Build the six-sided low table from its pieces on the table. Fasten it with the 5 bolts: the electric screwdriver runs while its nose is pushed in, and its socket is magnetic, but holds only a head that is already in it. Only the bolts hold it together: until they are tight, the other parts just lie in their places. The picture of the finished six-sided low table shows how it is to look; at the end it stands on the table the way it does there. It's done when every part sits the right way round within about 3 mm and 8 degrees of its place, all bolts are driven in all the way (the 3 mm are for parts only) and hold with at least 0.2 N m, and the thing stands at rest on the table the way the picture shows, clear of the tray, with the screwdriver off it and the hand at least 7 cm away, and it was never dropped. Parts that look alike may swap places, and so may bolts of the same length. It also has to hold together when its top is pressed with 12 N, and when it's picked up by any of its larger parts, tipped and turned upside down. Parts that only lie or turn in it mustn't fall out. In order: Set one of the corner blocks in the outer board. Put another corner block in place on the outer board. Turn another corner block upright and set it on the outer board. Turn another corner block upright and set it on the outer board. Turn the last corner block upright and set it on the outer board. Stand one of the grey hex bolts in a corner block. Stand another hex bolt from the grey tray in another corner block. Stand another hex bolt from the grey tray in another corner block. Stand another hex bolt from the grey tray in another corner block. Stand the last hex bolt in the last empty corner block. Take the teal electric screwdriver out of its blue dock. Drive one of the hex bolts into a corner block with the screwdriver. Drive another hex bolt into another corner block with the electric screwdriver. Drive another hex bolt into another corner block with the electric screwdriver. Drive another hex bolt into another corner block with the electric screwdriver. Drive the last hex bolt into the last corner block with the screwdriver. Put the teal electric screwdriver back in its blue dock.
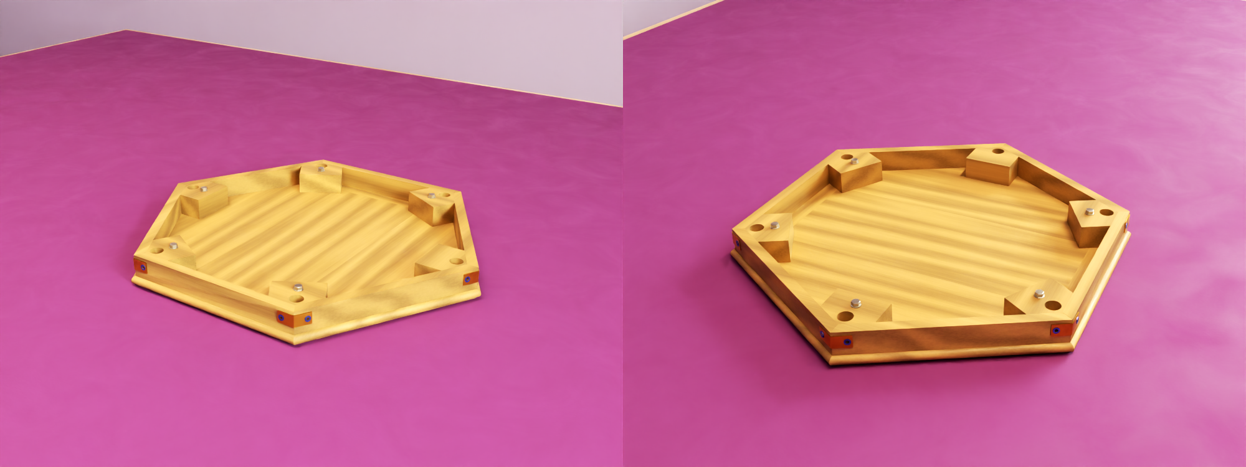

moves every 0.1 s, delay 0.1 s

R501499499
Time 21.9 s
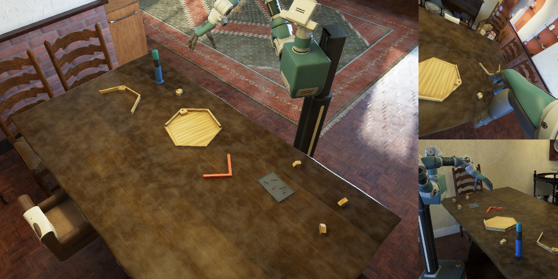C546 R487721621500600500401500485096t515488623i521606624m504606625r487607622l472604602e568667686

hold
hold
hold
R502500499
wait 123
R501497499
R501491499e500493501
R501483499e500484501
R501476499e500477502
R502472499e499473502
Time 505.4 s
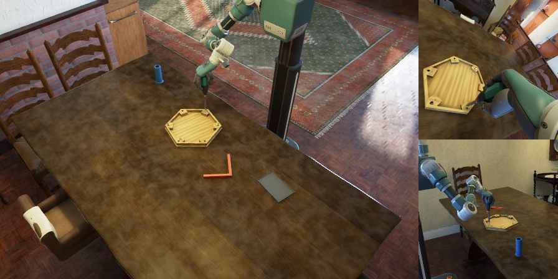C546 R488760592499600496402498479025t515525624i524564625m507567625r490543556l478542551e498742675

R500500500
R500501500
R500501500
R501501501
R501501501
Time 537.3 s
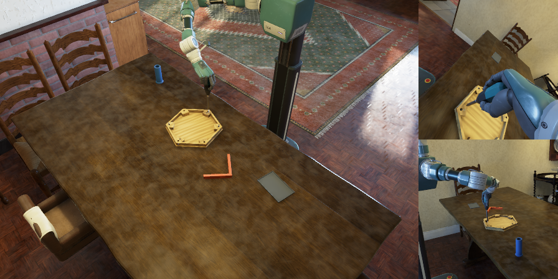C546 R492759589505600495565493424025t516526624i524564625m506567625r490543556l478542551e471689686

R506497482
R505497487
hold
hold
hold
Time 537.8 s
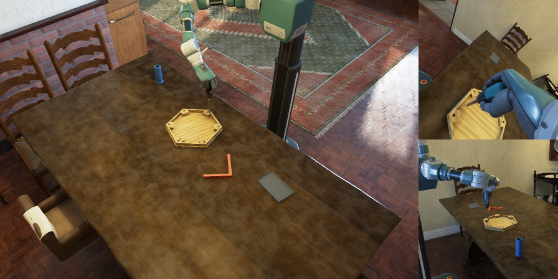C546 R494758584504600495565493424025t516526624i524564625m506567625r490543556l478542551e470690681

hold
hold
Ri497489496
hold
hold
hold
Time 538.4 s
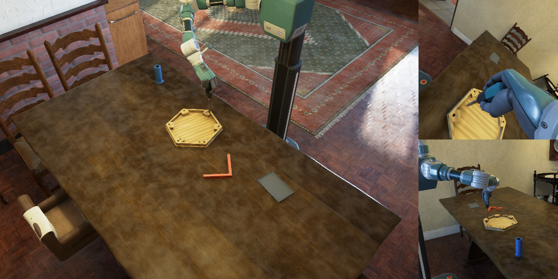C546 R494758584504600495565493424025t516526624i523564625m506567625r490543556l478542551e470690682

Ri499488496
hold
hold
hold
hold
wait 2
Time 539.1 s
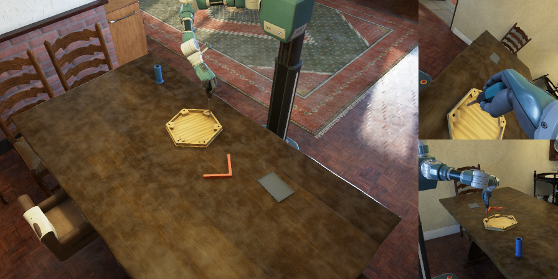C546 R494758584504600495565493424025t516526624i524564625m506567625r490543556l478542551e470690682

R503498497
R507497488501500500500
R511497479502499500500e497497475
R513498475503498501500
R512499475
R511500478502499500500
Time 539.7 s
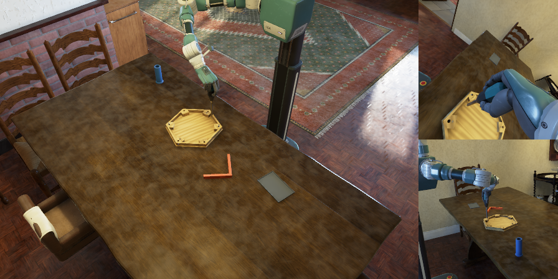C546 R498758576504600498566496425025t516526624i524564625m506567625r490543556l478542551e469689669

R510501481501499500500
R509502484501499501500
R508501486
R507500489501500500500
R506500492
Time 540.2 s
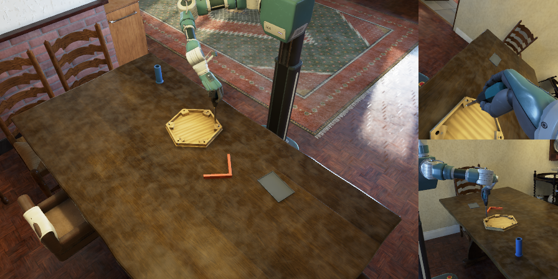C546 R501759566504600500567498426025t516526624i524564625m506567625r490543556l478542551e470691660

R504500496
hold
hold
hold
hold
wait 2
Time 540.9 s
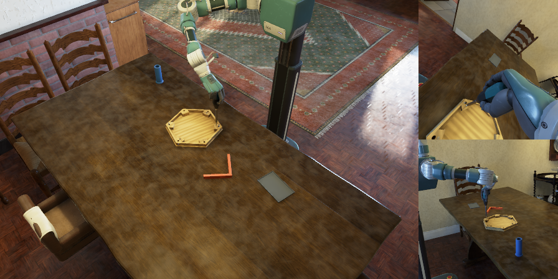C546 R502760565504600501567498426025t516526624i524564625m506567625r490543556l478542551e470691658

hold
hold
hold
hold
hold
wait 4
